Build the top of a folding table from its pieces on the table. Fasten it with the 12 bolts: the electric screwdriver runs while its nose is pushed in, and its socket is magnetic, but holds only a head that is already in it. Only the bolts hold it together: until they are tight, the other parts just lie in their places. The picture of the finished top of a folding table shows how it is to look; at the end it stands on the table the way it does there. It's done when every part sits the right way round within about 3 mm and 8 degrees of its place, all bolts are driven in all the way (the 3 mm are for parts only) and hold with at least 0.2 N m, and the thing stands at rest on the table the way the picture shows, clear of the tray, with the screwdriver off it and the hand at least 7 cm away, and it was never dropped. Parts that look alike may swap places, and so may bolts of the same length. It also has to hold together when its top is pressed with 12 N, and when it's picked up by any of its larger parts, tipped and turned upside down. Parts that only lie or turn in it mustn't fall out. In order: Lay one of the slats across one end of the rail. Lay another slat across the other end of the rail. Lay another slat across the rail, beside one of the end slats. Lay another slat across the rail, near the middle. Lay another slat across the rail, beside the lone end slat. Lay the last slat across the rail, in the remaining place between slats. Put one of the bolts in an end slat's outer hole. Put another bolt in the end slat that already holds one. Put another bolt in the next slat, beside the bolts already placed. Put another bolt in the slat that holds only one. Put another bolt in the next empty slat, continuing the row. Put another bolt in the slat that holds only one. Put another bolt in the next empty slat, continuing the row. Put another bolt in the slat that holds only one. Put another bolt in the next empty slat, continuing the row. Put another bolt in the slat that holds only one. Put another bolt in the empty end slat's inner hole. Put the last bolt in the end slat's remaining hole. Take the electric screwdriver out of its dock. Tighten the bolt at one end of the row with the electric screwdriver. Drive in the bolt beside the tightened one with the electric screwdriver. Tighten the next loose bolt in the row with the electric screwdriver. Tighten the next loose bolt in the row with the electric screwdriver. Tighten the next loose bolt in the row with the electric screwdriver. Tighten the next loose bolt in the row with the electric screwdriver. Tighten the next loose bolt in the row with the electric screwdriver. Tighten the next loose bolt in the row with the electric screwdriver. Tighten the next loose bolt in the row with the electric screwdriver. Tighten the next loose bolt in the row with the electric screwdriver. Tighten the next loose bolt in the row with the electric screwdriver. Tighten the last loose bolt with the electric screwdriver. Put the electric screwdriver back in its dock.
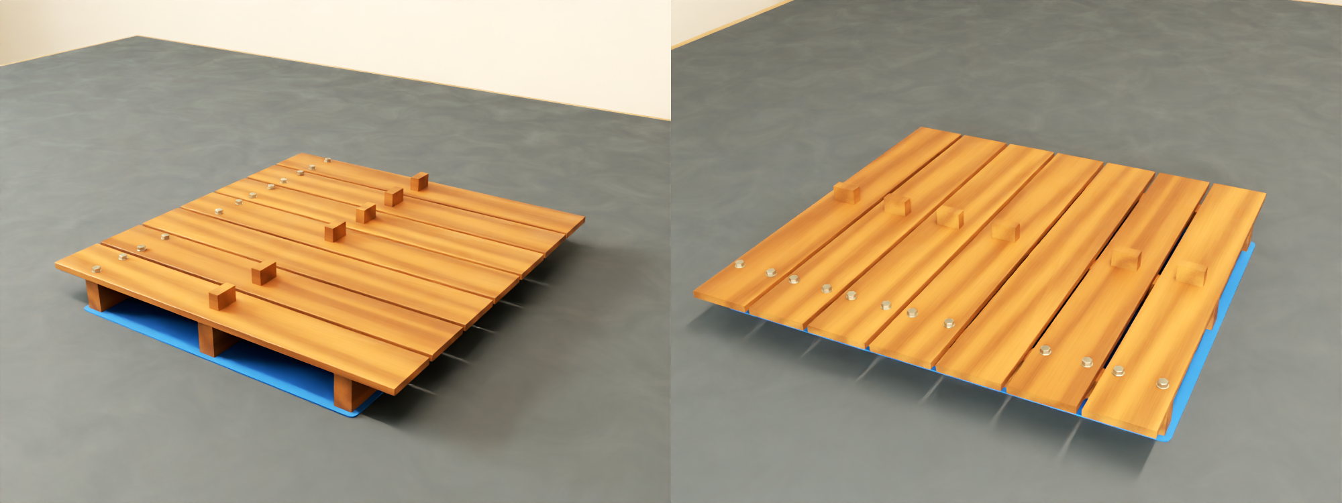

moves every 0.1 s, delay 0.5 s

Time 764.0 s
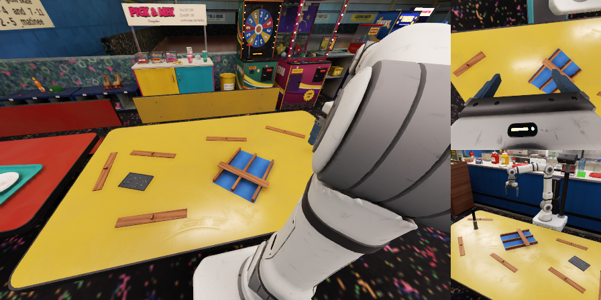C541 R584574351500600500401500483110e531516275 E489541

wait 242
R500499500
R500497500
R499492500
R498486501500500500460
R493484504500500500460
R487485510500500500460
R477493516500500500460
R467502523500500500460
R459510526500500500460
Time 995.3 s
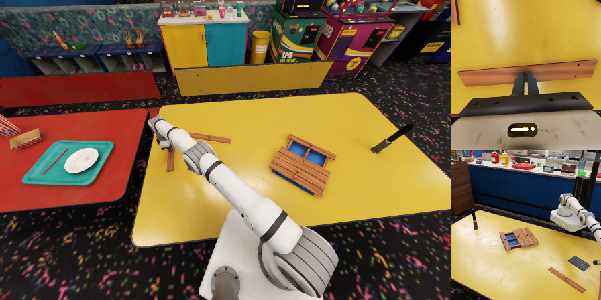C555 R414692388500600500514500401007e477613324 E522555

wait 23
R500499500
R500498500
R500493500
R500486500
R501478500
R503474500500501500500
R509473500500503500500
R520476499500506500500
R532480498500510500500
R544484497500514500500
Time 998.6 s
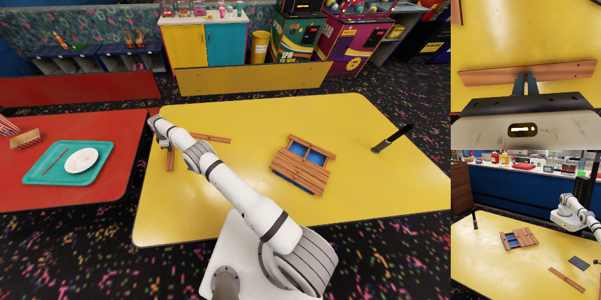C555 R414688388500600500514500401007e477608324 E522555

R551487498500516499500
R554488499500517499500
R555490499500518500500
R557492499499518500500
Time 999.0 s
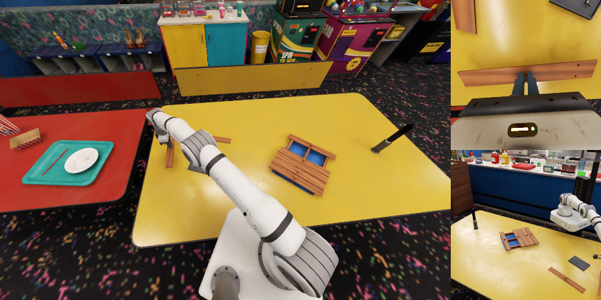C555 R420678388500600500508500400007e481589324 E522555

R558493499499517499500
R556494499500517499500
R554494499500517499500
R555495499500518500500
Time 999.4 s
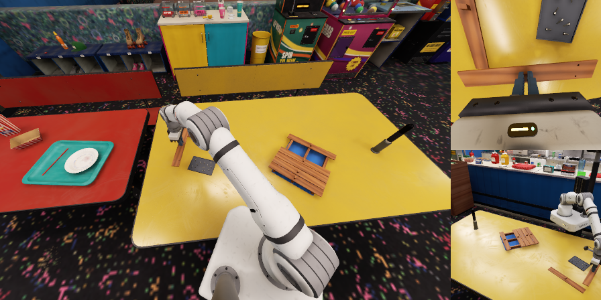C555 R440673387500600500484500401007e492569324 E522555

R557496499500518500500
R558496499500518500500
R557496499500518499500
R555497498500517499500
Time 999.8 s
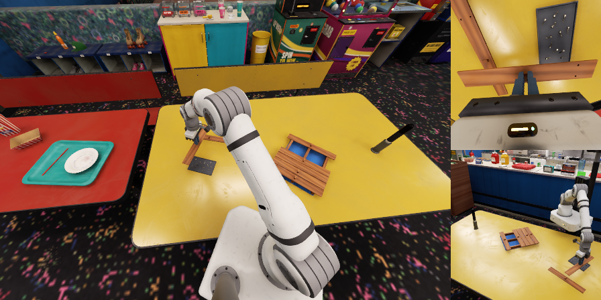C555 R464670387500600500460500408007e504557324 E522555

R554498497499517499500
R555497499500518500500
R557497499500518500500
R557497498500518500500
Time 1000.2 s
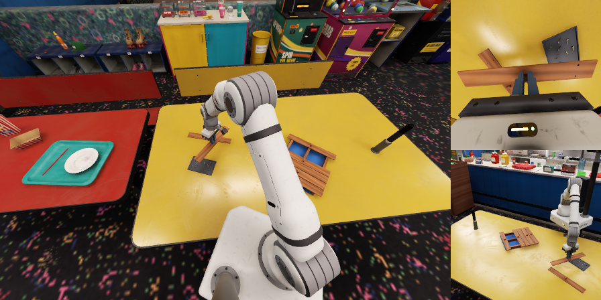C554 R487669386500600500438500422007e517549324 E522555

R556499497500518499500
R554500499500517499500
R554500501500517499500
R555500501500517500500
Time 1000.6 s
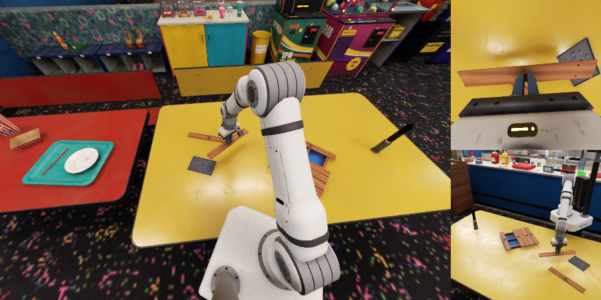C555 R510668386500600500420500440007e529544323 E522555

R555501501500518500500
R554501500500518500500
R553501499500517499500
R554501498500517499500
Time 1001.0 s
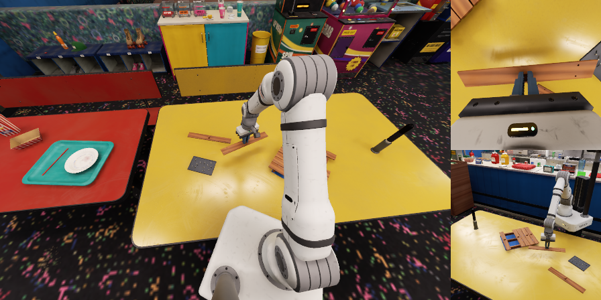C555 R533668385500600500407500462007e541542324 E522555

R555501497500518499500
R557501497500518500500
R558501498500518500500
R557502499500518500500
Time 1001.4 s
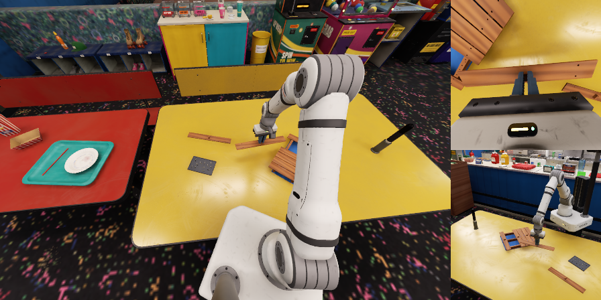C555 R556668386500600500401500487007e553542324 E522555

R555504499500517499500
R554506500500517499500
R554507500500518499500
R555509499500518500500
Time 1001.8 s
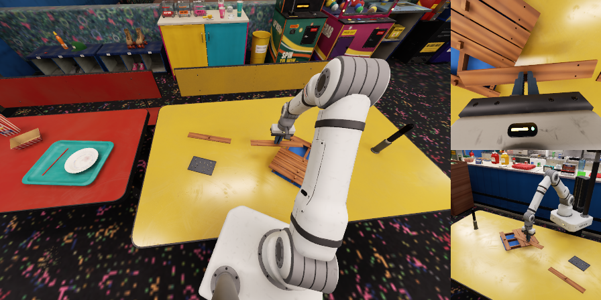C555 R579669385500600500401500512007e566544323 E522555

R552510499501516500500
R545510499501514499500
R533512499500511499500
R520515499500507499500
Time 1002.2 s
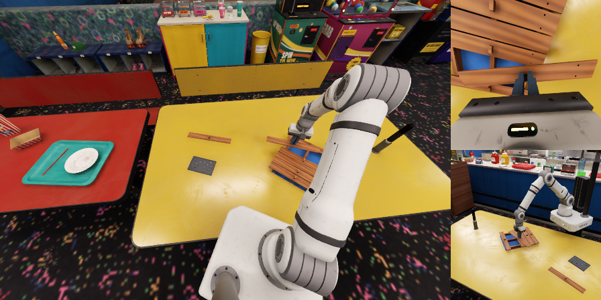C555 R602670385500600500407500537007e578549324 E522555

R511516500500504500500
R504513500
R501509499
R499505499
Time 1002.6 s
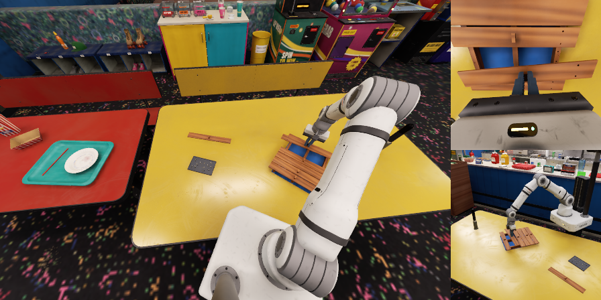C555 R622675385500600500418500557007e589557325 E522555

R499502499
hold
R500500500
hold
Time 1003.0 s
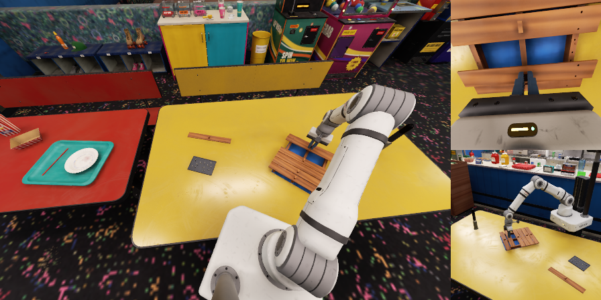C555 R626681384500600500421500561007e591561326 E522555

hold
hold
hold
hold
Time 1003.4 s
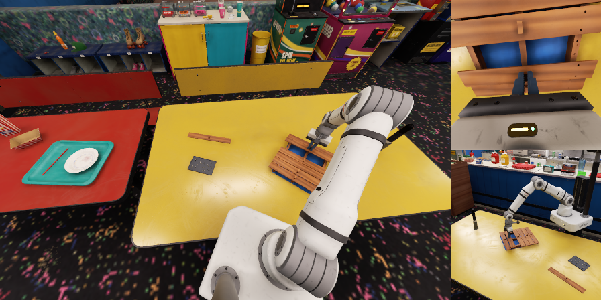C555 R626682384500600500421500561007e591561326 E522555

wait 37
R500501499
R500503499
R501505499
R501505500
R500505500
R499504500
R499504499
R500504499
R500503500
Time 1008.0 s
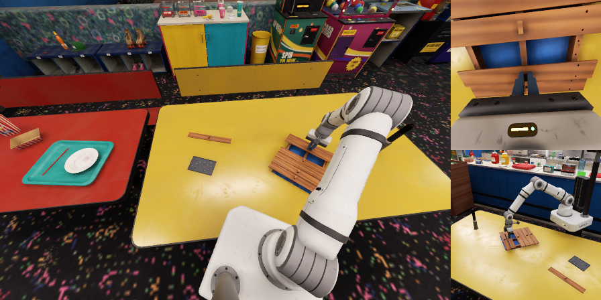C555 R626683384500600500421500561007e592562327 E522555

R500502501
hold
R499501501
R499501500
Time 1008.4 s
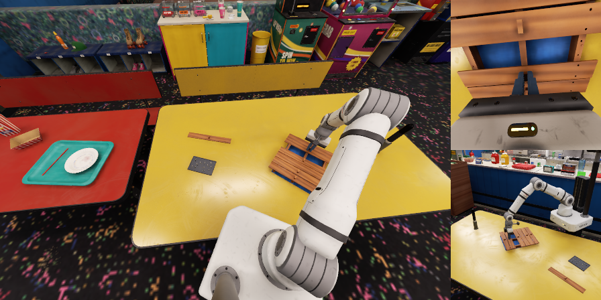C555 R626685384500600500421500561007e592563327 E522555

hold
R499501499
R500501499
R500501499500500500500
R501501499
R501501500
hold
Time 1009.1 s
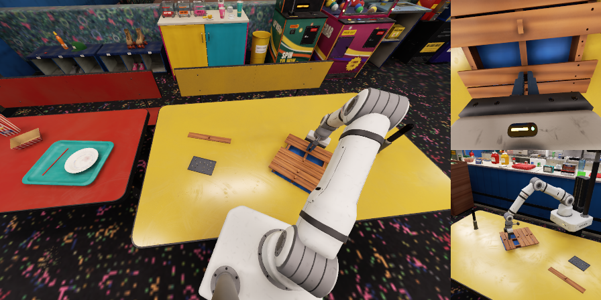C555 R626685384500600500421500561007e592563327 E522555

hold
R500502500
hold
R500503500
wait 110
R500503500500500500517
hold
hold
hold
hold
R499501500
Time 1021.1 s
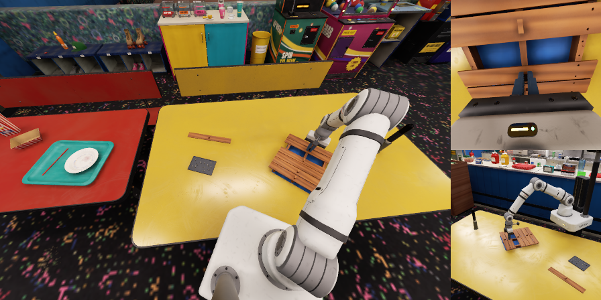C554 R626685384500600500420500561007e592564328 E522555

hold
R499500500
R499498500
R499491500
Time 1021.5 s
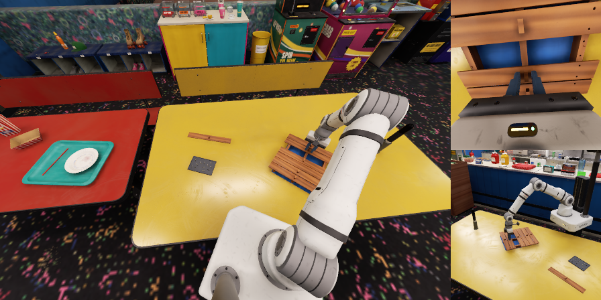C554 R626686384500600500420500561023e592564328 E522555

R498484500500499500500
R493479501500495500500
R486479502500491500500
R475481505500484500500
R465485506500477500500
R459488507500473500500
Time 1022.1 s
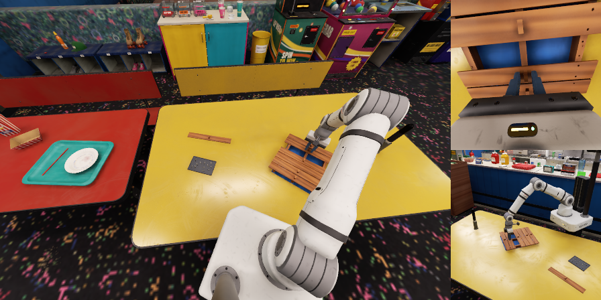C555 R626684384500600500420500561024e591562326 E522555

R458489507500472500500
R457491508500472501500
R457492509500472501500
R458494508500472500500
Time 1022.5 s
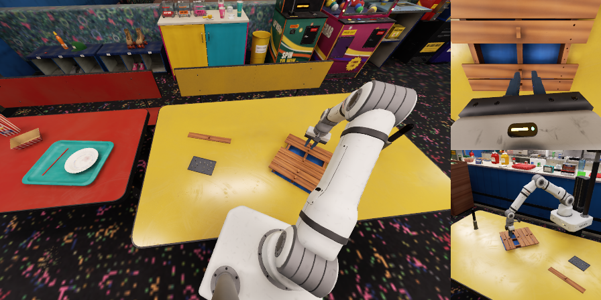C554 R618676385500600500411500546024e585555325 E522555

R458493508500471500500
R457494507500471501500
R457494507500472501500
R458495508500472500500
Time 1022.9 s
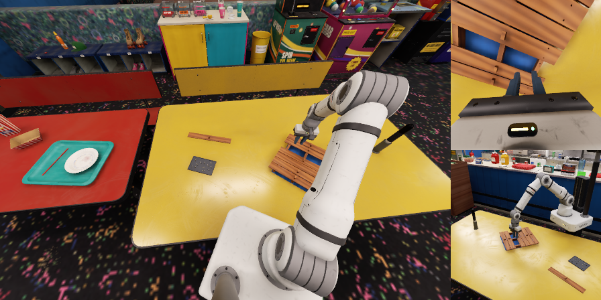C555 R601672388500600500400500507024e575550326 E522555

R458496508500472500500
R457498509500472500500
R456498509500471500500
R456498507500471500500
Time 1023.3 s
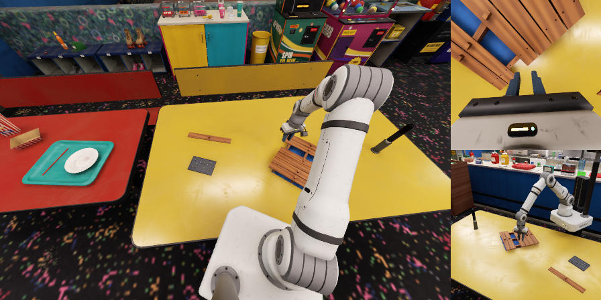C555 R583669391500600500406500467024e565548327 E522555

R458497506500471501500
R459498507500472501500
R459499508500472500500
R457500507500472500500
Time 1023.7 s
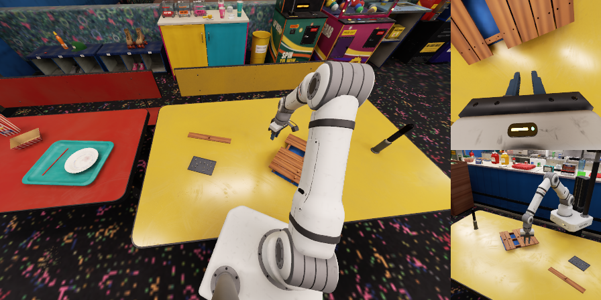C555 R566668395500600500427500432024e556547328 E522555

R457499507500472500500
R458500507500472501500
R459500509500472501500
R459500508500472500500
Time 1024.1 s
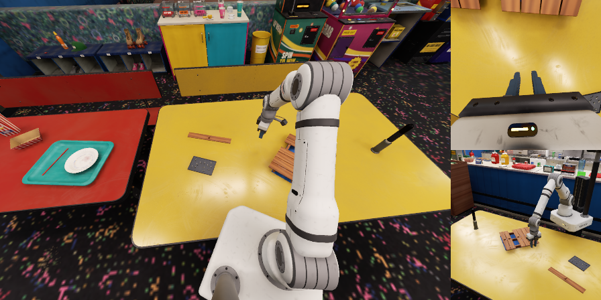C554 R548667398500600500461500408024e546548329 E522555

R458500508500472500500
R457502507500471500500
R457503508500471501500
R457503508500471501500
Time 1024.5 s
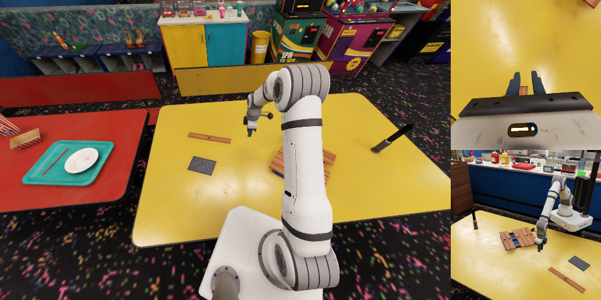C555 R531667401500600500500500400024e537551331 E522555

R457503508500472500500
R457505508500472500500
R457506508500472500500
R457507508500472501500
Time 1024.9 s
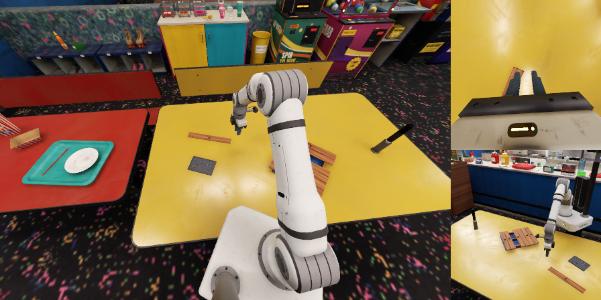C555 R513667404500600500541499409024e528556333 E522555

R458508508500472501500
R461510508501474501500
R465512507501477500500
R475513504500484500500
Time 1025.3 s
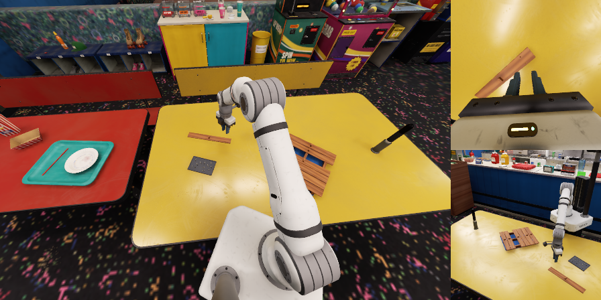C555 R495669408500600499574499433024e519563335 E522555

R485514502500491500500
R493510501500496501500
R498506500
hold
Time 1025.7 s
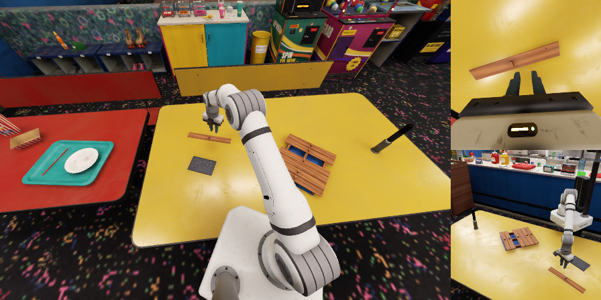C555 R479673411500600500594500466024e510573337 E522555

hold
hold
hold
hold
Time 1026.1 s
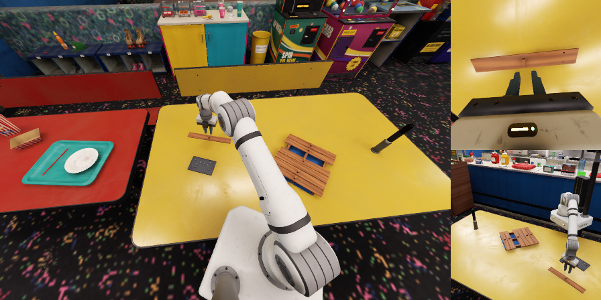C555 R473678412500600500598500478024e507578338 E522555

hold
hold
hold
hold
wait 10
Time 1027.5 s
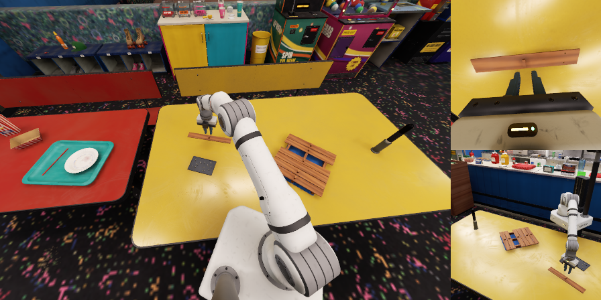C555 R473678412500600500597500478024e507578338 E522555

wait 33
R500500500
R499503501
R499508502
R499517504500499500500
R500524506
R500525506
R499522504501500500500
R499516502
R499511501
R500506500
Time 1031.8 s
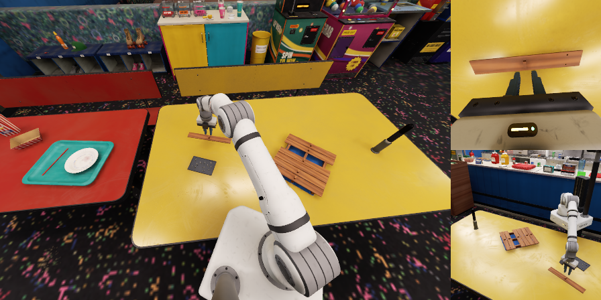C554 R473683414500600500598500478024e507584340 E522555

R501502500
hold
R500500500500500500476
hold
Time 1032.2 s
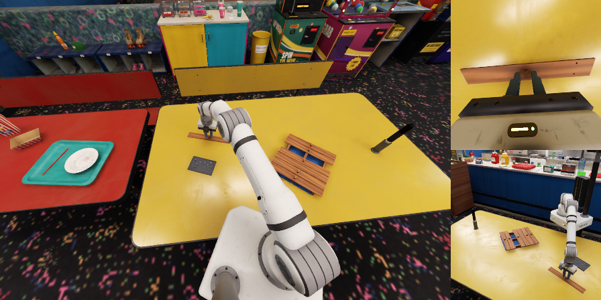C555 R472691415500600500598500479024e506590341 E522555

hold
hold
hold
hold
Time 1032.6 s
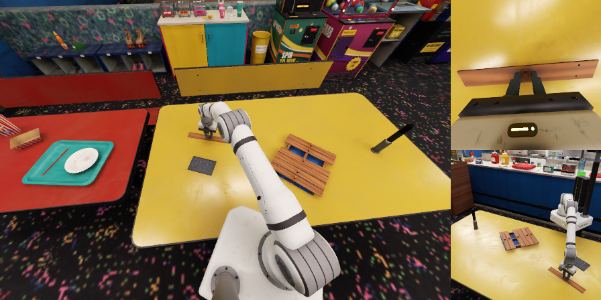C555 R473692415500600501598500479024e506591341 E522555

hold
hold
hold
hold
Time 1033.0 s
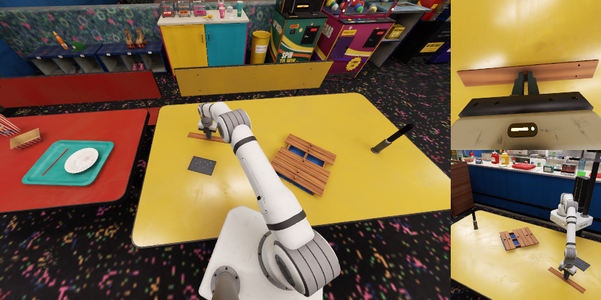C555 R472692415500600500598500479007e506591341 E522555

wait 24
R500498500
R500497500
R500491500
R500485500
R501477500
R502474500500502500500
R508473499500506500500
R517477496499512500500
R528480493499519500500
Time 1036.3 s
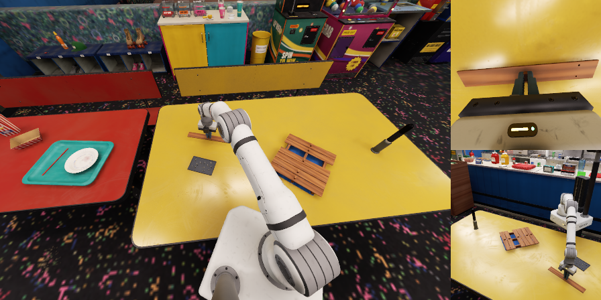C555 R472690415500600501598500479007e506588340 E522555

R536485489500525499500
R541488487500528499500
R542490487500529500500
R544491488500530500500
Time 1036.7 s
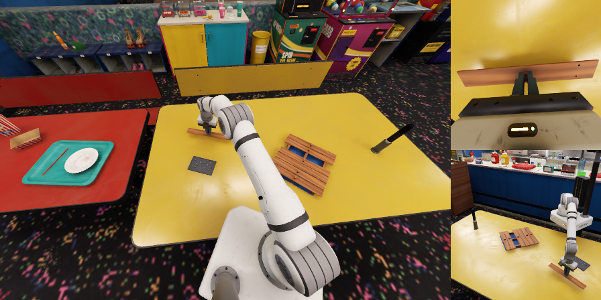C555 R475680415500600501596500473007e509579339 E522555

R544492488500530499500
R544493488499530499500
R544494488499530500500
R544495488500530500500
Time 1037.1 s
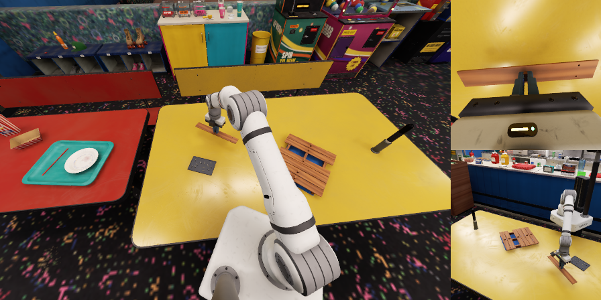C554 R490674410500600500581500441007e518566336 E522555

R543494488500530499500
R543495488500529499500
R543497488500529500500
R543498488500530500500
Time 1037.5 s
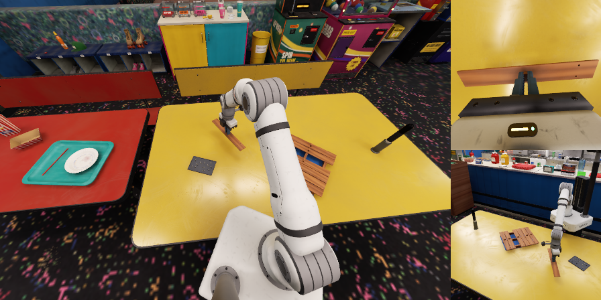C555 R508671405500600500548500412007e527557334 E522555

R543497487499531499500
R542497488500530499500
R541498489500529500500
R541499489500529500500
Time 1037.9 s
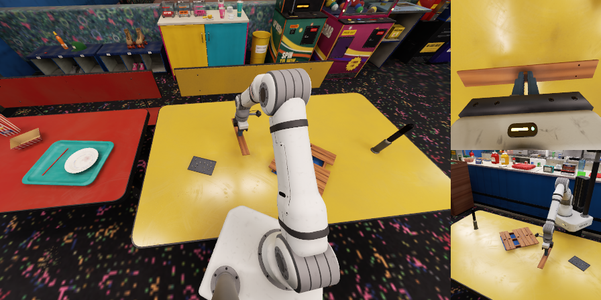C555 R526669400500600500507500400007e537551331 E522555

R543500488500530499500
R544500488500530499500
R545501488500530500500
R544501489500530500500
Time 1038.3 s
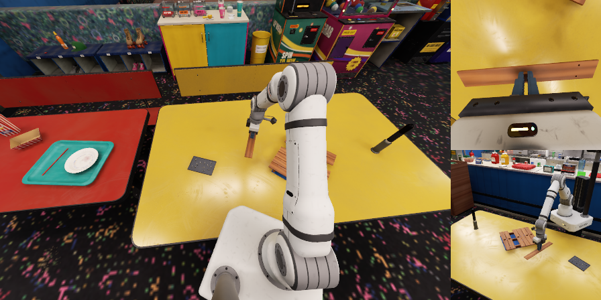C555 R543668395500600500464500407007e546547328 E522555

R543501489500529499500
R542501488500529499500
R542501487500530500500
R543502488500530500500
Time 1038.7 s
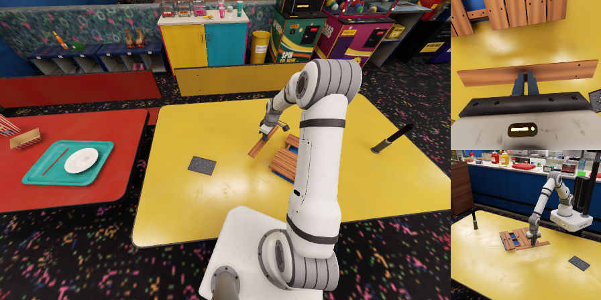C555 R561668391500600500428500430007e556545326 E522555

R544503489500530499500
R544504489500530499500
R543504489500529499500
R542506488500529500500
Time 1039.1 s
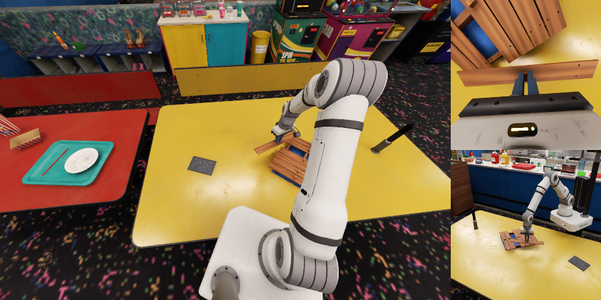C555 R579669386500600500406500467007e565545324 E522555

R542508489500529500500
R540511490500528499500
R536513491500525499500
R525515492500518499500
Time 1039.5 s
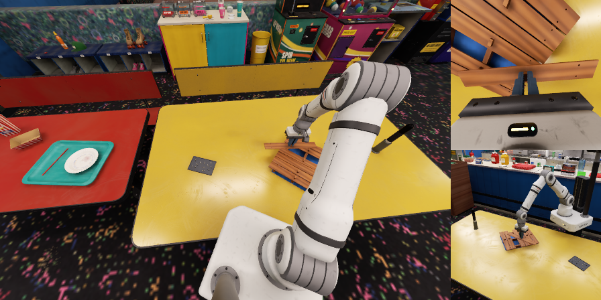C555 R597671381500600500400500510007e575546322 E522555

R515517496501510500500
R506516498501505500500
R502512499
R500507499
